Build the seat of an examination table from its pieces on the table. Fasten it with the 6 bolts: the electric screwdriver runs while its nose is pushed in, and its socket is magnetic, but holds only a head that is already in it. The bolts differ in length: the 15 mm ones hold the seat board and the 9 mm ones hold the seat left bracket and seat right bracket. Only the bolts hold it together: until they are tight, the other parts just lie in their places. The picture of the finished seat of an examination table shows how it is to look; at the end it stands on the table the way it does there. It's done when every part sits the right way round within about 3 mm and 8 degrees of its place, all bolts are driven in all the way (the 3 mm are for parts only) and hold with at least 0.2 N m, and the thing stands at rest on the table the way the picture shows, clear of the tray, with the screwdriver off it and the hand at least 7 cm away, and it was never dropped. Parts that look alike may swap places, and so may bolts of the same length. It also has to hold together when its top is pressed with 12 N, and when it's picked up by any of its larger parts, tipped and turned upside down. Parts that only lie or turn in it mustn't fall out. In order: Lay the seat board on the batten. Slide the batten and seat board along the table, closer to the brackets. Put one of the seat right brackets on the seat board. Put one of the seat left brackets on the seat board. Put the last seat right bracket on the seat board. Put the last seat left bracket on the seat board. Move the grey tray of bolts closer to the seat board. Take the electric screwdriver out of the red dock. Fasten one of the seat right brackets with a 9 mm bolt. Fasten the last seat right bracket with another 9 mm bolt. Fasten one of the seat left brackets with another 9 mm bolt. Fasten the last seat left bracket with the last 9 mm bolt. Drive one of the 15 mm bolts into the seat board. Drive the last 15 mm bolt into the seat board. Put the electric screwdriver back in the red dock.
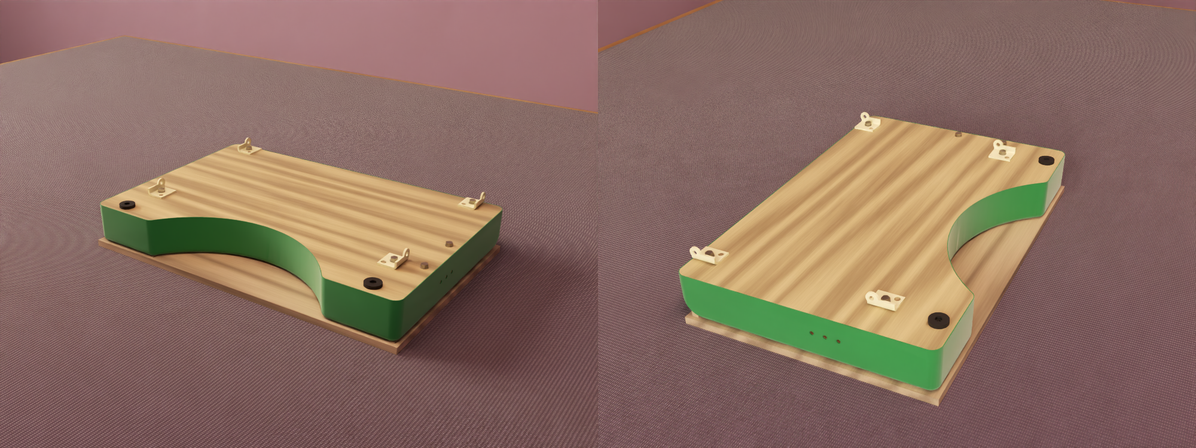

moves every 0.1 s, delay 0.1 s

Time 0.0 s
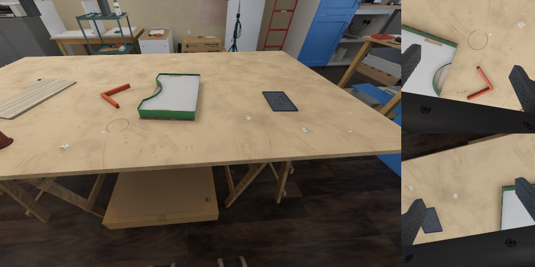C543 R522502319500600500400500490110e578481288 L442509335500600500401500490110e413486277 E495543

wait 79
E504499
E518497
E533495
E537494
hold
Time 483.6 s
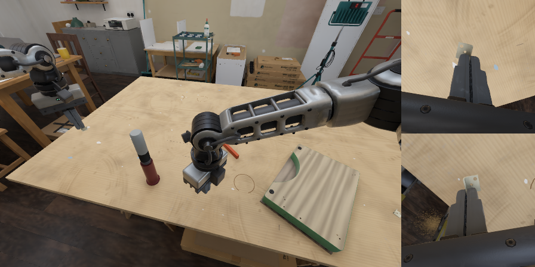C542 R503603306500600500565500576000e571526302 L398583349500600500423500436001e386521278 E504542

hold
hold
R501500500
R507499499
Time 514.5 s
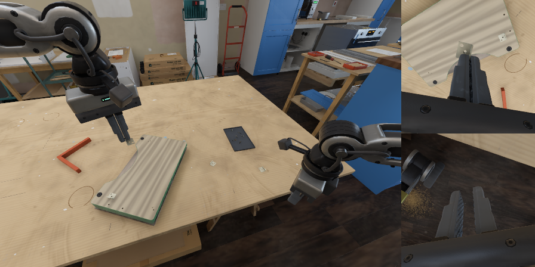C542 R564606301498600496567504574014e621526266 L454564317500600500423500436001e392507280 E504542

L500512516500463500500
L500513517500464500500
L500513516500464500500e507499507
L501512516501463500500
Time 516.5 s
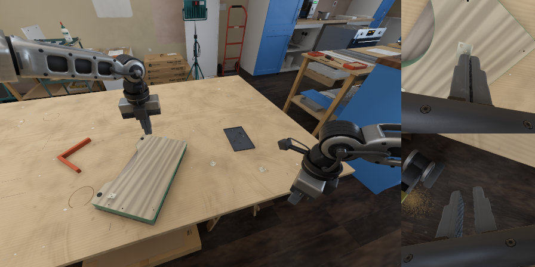C542 R564606301498600496567504574014e621526266 L453591352500600500595500532001e410512298 E504542

L500512516501463500500
L501513516501463500500
L501513516500463500500
L500515516500464500500e511517508
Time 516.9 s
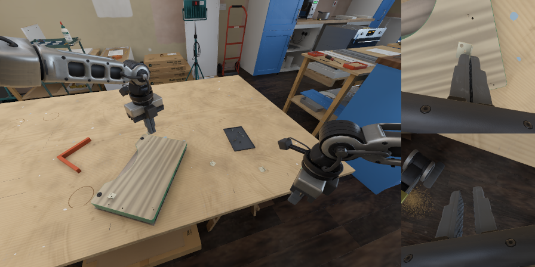C542 R564605302498600496567504574014e621526266 L453596359500600500563500577001e416516301 E504542

L499519515500466500500
L499521511500473500500
L500520506500485500500
L500514501500494501500
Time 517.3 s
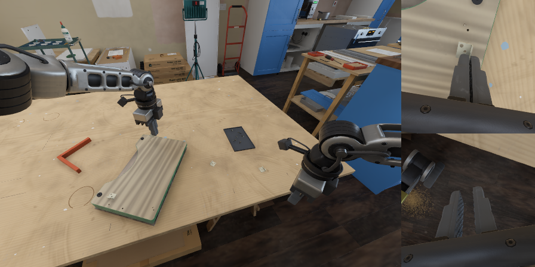C542 R564606301498600496567504574014e621526266 L453604364500600500524500597001e421523305 E504542

L500507500
L500502500501500500500
hold
hold
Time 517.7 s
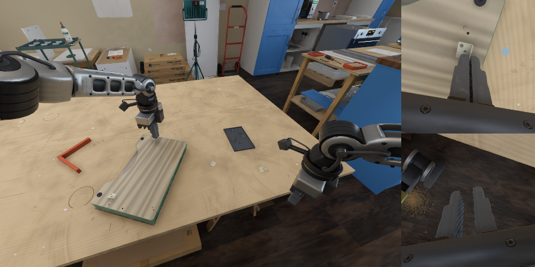C542 R564606301498600496567504574014e621526266 L453607364500600500521500598001e422525305 E504542

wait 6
L499500500
L496504501499501501500
L492509501497501502500
L491510501497501502500
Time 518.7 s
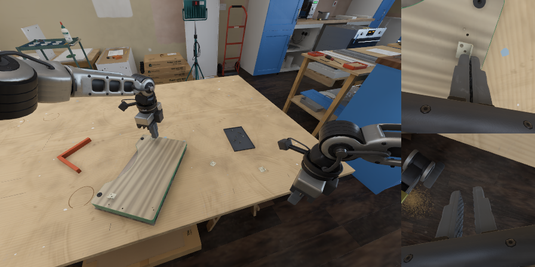C542 R564606302498600496567504574014e621526266 L452608365499600499522501598001e423527306 E504542

L493508501499501502500
L497506500
L499505500500500501500
L500504500
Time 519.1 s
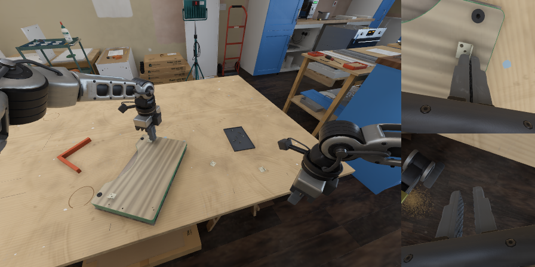C542 R564606301498600496567504574014e621526266 L449612365497600497523503597001e423529306 E504542

L500503500
L500503500
L500503500
L500503500
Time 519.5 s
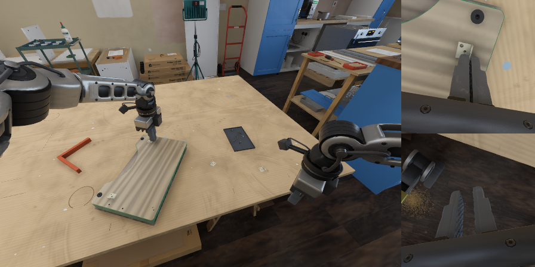C542 R564606302498600496567504574014e621526266 L449612365496600497523503597001e424529306 E504542

hold
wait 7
L500503500499500500514
L500503500499500500509
hold
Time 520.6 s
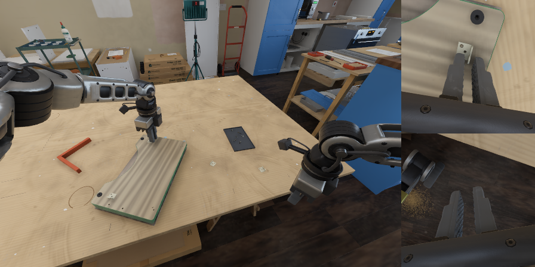C542 R564606301498600496567504574014e621526266 L449613365496600496523505597011e425530306 E504542

hold
L500497500501500499503
L500491500
L499486500500500500500
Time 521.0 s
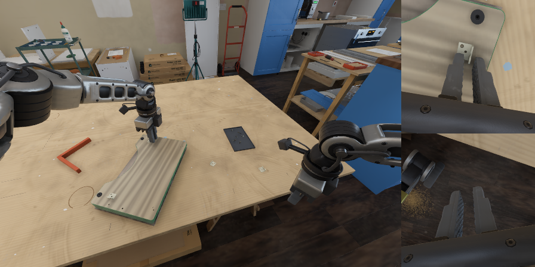C542 R564606301498600496567504574014e621526266 L449611365497600497523503597012e423529306 E504542

L500485500
L501486500
L500492500
L500498500500500500504
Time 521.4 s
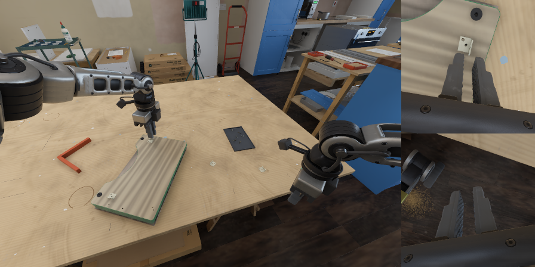C542 R564606302498600496567504574014e621526266 L449606365496600497523504597012e423526306 E504542

hold
L500500500500500500497
hold
hold
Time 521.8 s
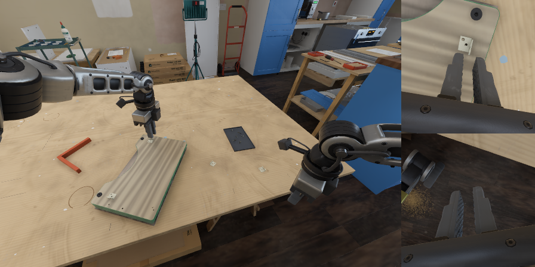C542 R564606301498600496567504574014e621526266 L449606365496600497523504597014e423526306 E504542

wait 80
R500500501500500500503
R499499507500501500500
R498498514500503500506
R496497524501505499500
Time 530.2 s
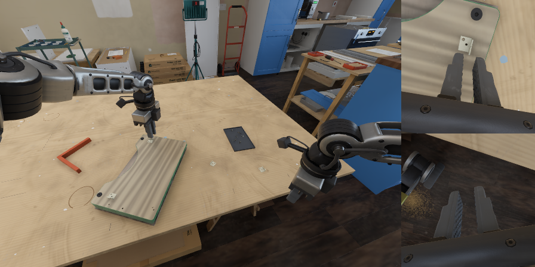C542 R564605304498600496568504574024e621526267 L449606365496600497523504597014e423526306 E504542

R494496533501507499508
R492495541501508499500
R492494545501508499508
R492494546502509499500e477496526
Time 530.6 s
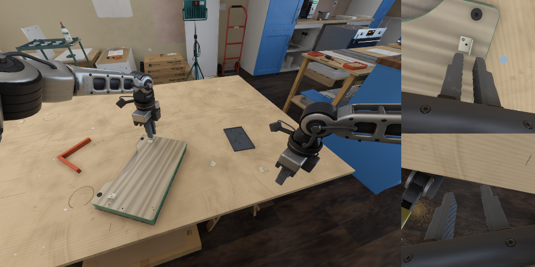C542 R560603321500600497576502565039e612525278 L449606365496600497523504597014e423526306 E504542

R492495545502509500505
R492499540501508500500
R493506531501506499500
R497512518
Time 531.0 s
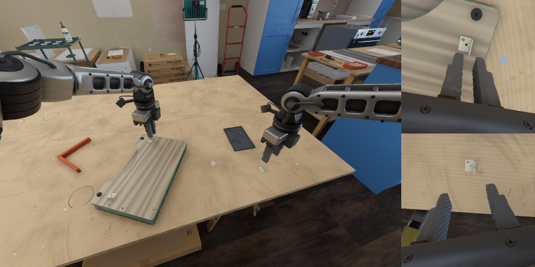C542 R557602337500600498583501556044e605525286 L449606365496600497523504597014e423526305 E504542

R500514506501501500500
R501509500
R500503500
hold
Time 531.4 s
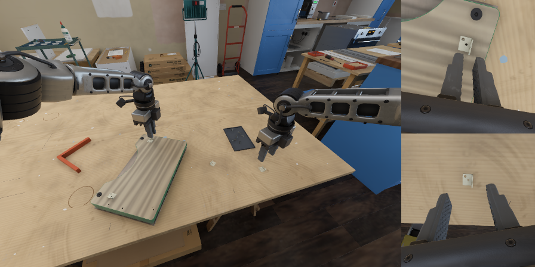C542 R557607340500600500584500555044e601527289 L449606365496600497523504597014e423526305 E504542

hold
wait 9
R500501500500501500487
R502504497500506500500
R505509494500511500483
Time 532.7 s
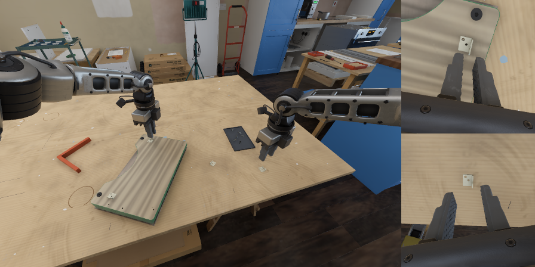C542 R557607340500600500585500553031e601527289 L449606365496600497523504597014e423526305 E504542

R507515492500516500500
R507520491500518500500
R505519493500513500500
R502515496
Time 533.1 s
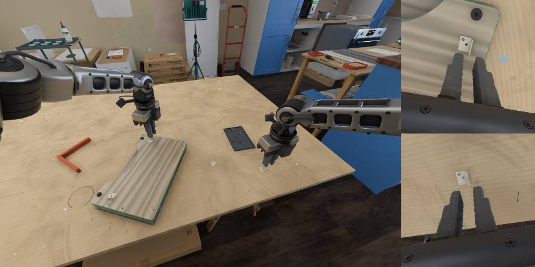C542 R559614336500600499595500533015e603530287 L449606365496600497523504597014e423526305 E504542

R501509499
R500504500500500500500
hold
hold
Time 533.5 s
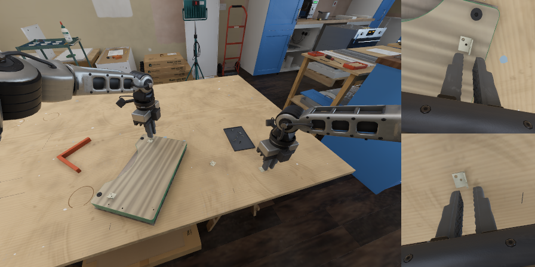C542 R560617336500600500595500531015e603532287 L449606365496600497523504597014e423526305 E504542

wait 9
R500502500500500500503
R501507501
R501510501500500500495
R500509500
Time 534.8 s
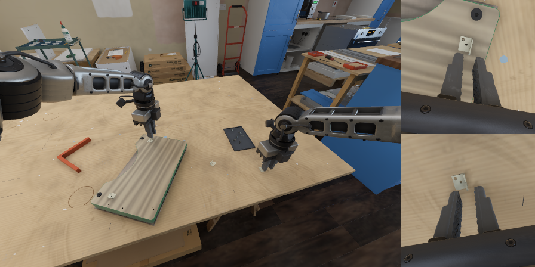C542 R560619336500600500595500531018e603532287 L449606365496600497523504597014e423526305 E504542

R500508500
R500507500
R500505500e498499502
hold
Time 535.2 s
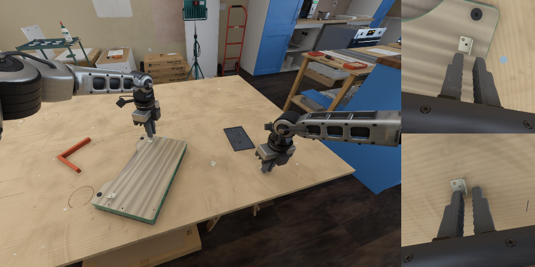C542 R560622336500600499595500531012e602534288 L449606365496600497523504597014e423526305 E504542

L500500500
hold
R500500500500500500488
hold
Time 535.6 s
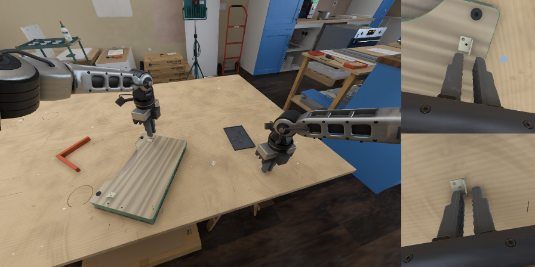C542 R560621336500600500595500531012e602532288 L449604365496600497523504597014e422525305 E504542

hold
hold
R500500500
R500495500
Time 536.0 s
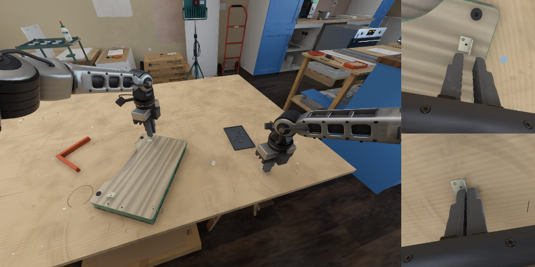C542 R560621336500600500595500531001e602533288 L449604365496600497523504597014e422525305 E504542

R500489501
R500480501
R500474500
R499468500
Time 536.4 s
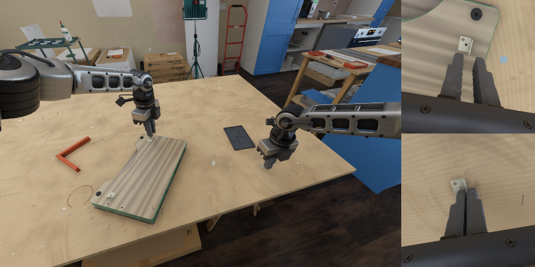C542 R560615336500600500595500531001e603530287 L449605365496600497523504597014e422525305 E504542

R499467499
R500472500
R500481500
R500490500
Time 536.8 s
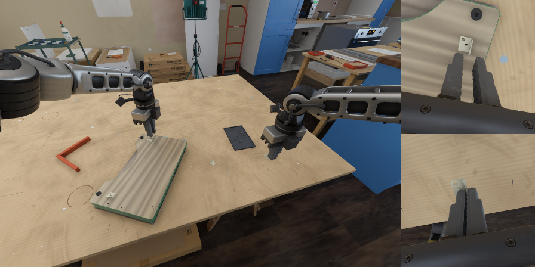C542 R560602336500600500595500531001e605524285 L449604365496600497523504597014e422525305 E504542

hold
hold
hold
hold
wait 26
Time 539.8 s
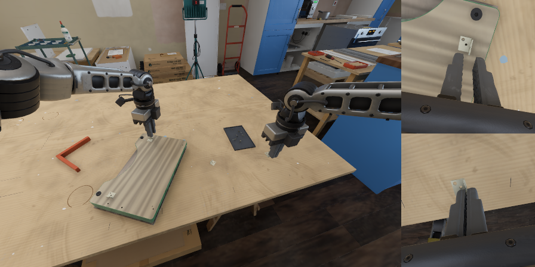C542 R560601336500600500595500531001e605523285 L449604365496600497523504597014e422525305 E504542

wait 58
B500500501
R498500502 L497500499500499500500 B500500509
R492500505500498500500 L489500496500498500500 B500500522
R482500508500496500500 L478500493500496500500 B500500537
R476500510500495500500 L471500490500494500500 B500500549
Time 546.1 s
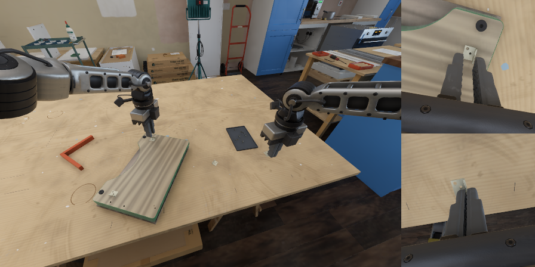C542 R558601337500600500595500532001e604523286 L447604364496600497521504598014e420525305 E504542

R476500511500494500500 L471500489500494500500 B500500560
R479499510500494500500 L475500489500495500500 B500500568
R482499507501496500500 L479500490500496500500 B500500572
R487500505501497500500 L485500493500497500500 B500500573
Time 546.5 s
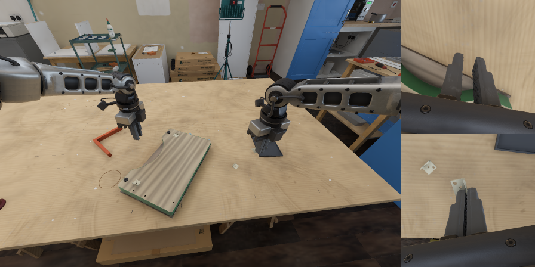C542 R549601341500600499592500540001e596524292 L436605360496600497513504599014e411523300 E504542

R493500503 L492500496 B500500571
R499500500 L499500499 B500500566
R505500498500501500500 L506500503499501500500 B500500558
R512500496500503500500 L514500506499503500500 B500500547
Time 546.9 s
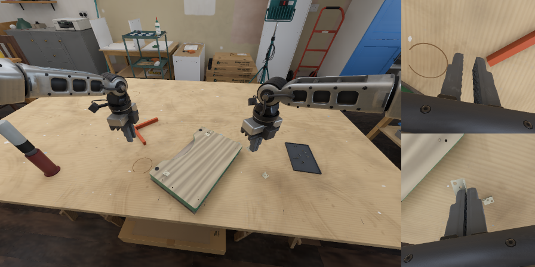C542 R545601342500600500591500542001e594525293 L432605358497600497511503599014e407522298 E504542

R517500493500504500500 L520500509500504500500 B500500534
R522500491500505500500 L525499511500505500500 B500500520
R525500489500506500500 L529499511500506500500
R524500489500506500500 L529500510500506500500
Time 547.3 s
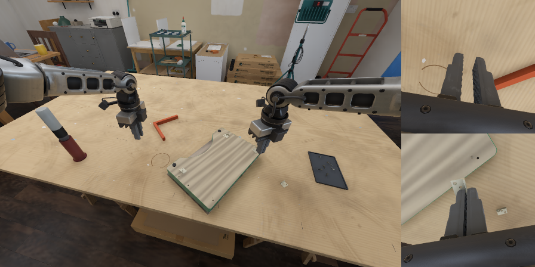C542 R552601340500600500593500537001e599524290 L439604362497600496516504599014e414524302 E504542

R518500491500504500500 L523500508500504500500
R510500495500502500500 L513501504500502500500
L504500502
hold
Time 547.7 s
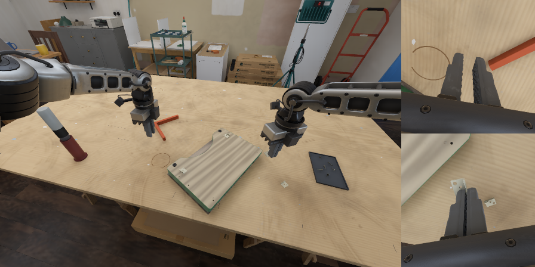C542 R559601336500600500595500531001e605524285 L449605365497600496522505597014e422526305 E504542

R500500500 L501500500
L501500500
hold
hold
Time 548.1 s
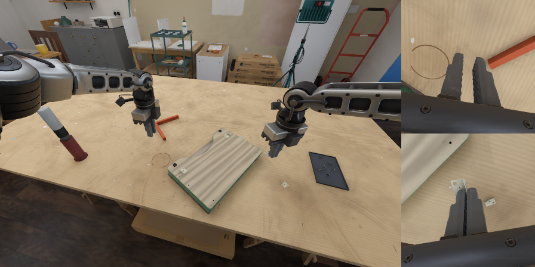C542 R560601336500600500595500531001e605524285 L449604365497600496522504597014e422526305 E504542

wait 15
R500500502500497500500
R500499505500492500500
R500498509500485500500
R500498512500478500500
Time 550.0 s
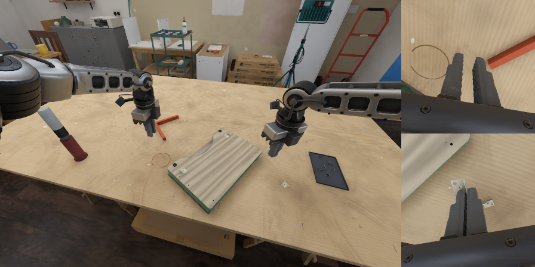C542 R560600338500600500592500539001e604524286 L449604365497600496522504597014e422526305 E504542

R499500515500474500500
R499506515500475500500
R499511511500480500500
R500512505500489500500
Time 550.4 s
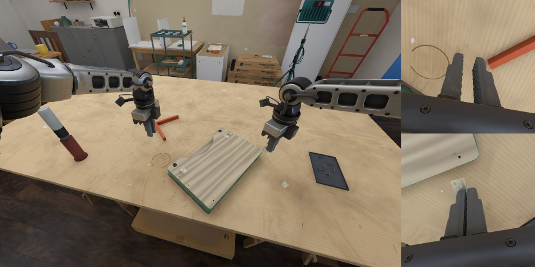C542 R559601343500600500575500566001e601526288 L449604365497600496522504597014e422526305 E504542

R500510501
hold
R500501501
hold
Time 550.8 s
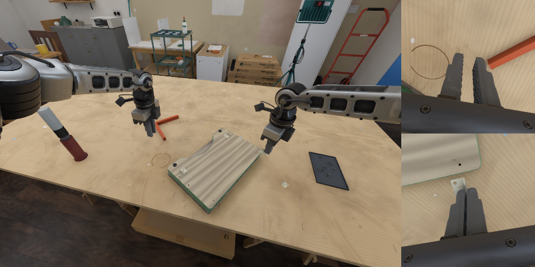C542 R559605344500600499568500573001e600528289 L449604365497600496522504597014e422526305 E504542

R500500500
hold
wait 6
R497505504500500501500
R494510508499500502500
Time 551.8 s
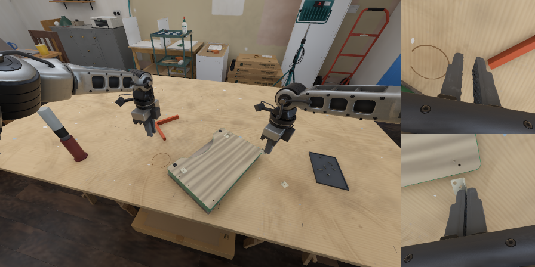C542 R559605344500600500569500573001e600528289 L449604365497600496522504597014e422526305 E504542

R492511509499500503500
R493509508
R496507505500500501500
R499505502
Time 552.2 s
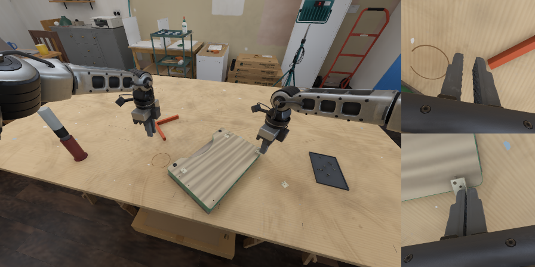C542 R556609348497600498569503573001e597532292 L449604365497600496522504597014e422526305 E504542

R500504500
R500503499
R500504499
hold
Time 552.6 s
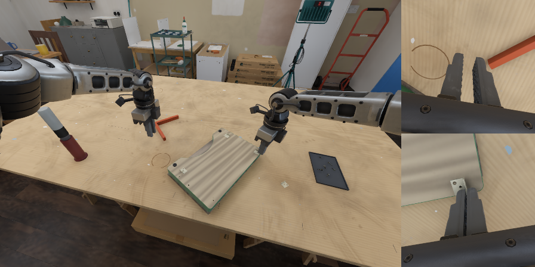C542 R556611348497600499569503573001e596533292 L449604365497600496522504597014e422526305 E504542

hold
hold
hold
hold
R500504500
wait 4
R500504500499500500514
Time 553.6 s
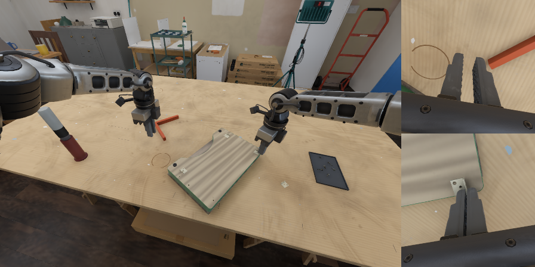C542 R556611348497600499569503573001e596533293 L449604365497600496522504597014e422526306 E504542

R500504500499500500509
hold
hold
R501498499500500500503
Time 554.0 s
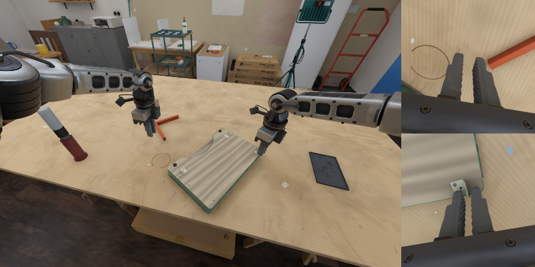C542 R556612348497600498569504573010e596533293 L449604365497600496522504597014e422526305 E504542

R500491499
R500485500
R500483500
R501486500
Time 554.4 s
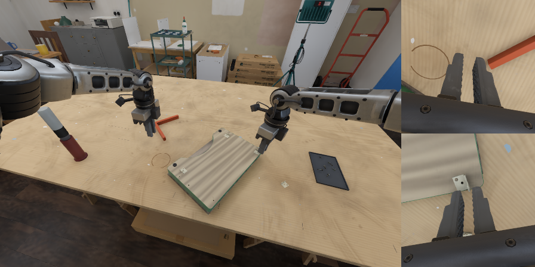C542 R556607348497600498569504573013e596531292 L449604365497600496522504597014e422526305 E504542

R500493500
R500498500500500500505
hold
hold
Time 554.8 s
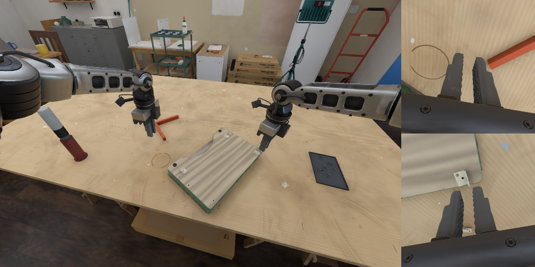C542 R556605348497600498569504573018e597530292 L449604365497600496522504597014e422526305 E504542

R500500501500500500497
hold
hold
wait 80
R500500500500500500503
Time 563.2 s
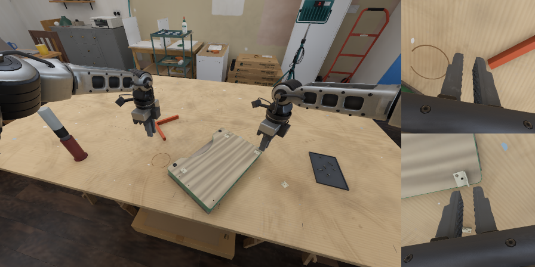C542 R556605348497600498569504573015e597530292 L449604365497600496522504597014e422526305 E504542

R501498496
R504496491500500500509
R510494482501500499500
R516493473501500499511e523489481
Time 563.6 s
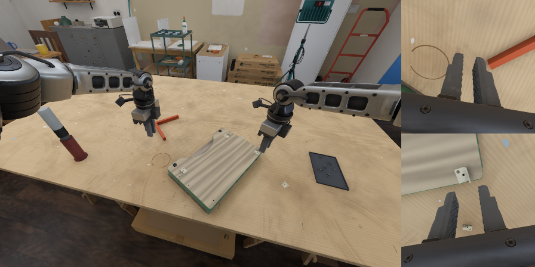C542 R557604346497600498569504573027e599529291 L449604365497600496522504597014e422526305 E504542

R520493466500500498500
R521493461500500498507
R519497462
R516504467500501499500
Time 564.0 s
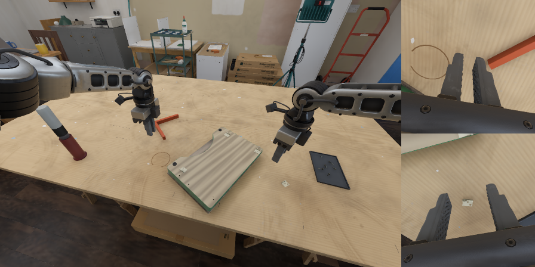C542 R565599333499600499569501573045e610524280 L449603365497600496522504597014e422525305 E504542

R511510479
R504514490
R500512497
hold
